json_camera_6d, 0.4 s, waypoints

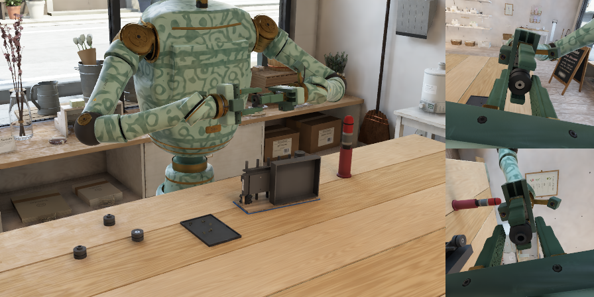R 97 -138 1623, 83 -17 52, -6 -97 -22, 44. L 105 -139 1624, -84 17 -52, -54 -15 83, 29. Base. Camera 680, 1 -95 -32
{"right": {"position": [0.097, -0.138, 1.623], "rotation": [-0.548, -0.151, 0.823, -0.058, -0.974, -0.217], "gripper": 0.044}, "left": {"position": [0.105, -0.139, 1.624], "rotation": [-0.066, -0.974, -0.217, -0.543, -0.147, 0.827], "gripper": 0.029}, "base": [0.000, 0.000, 0.000]}

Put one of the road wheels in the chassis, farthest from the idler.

{"right": {"position": [0.029, -0.101, 1.576], "rotation": [-0.580, 0.001, 0.815, 0.001, -1.000, 0.002], "gripper": 0.044}, "left": {"position": [0.112, -0.107, 1.621], "rotation": [-0.388, -0.834, -0.393, -0.500, -0.168, 0.849], "gripper": 0.000}, "base": [0.000, 0.000, 0.000]}
